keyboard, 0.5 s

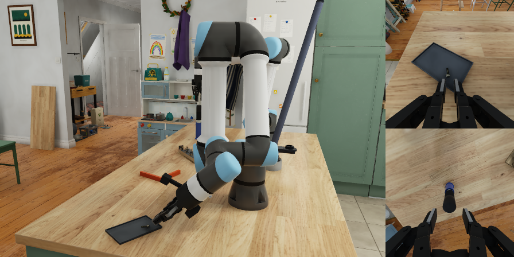R 46 247 2058, 0 100 0, -60 0 -80, 50. L -95 477 899, -71 67 20, 27 0 96, 15. Camera 522, 0 21 98, 100 -1 0

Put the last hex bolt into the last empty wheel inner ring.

L> a19 f3 w1
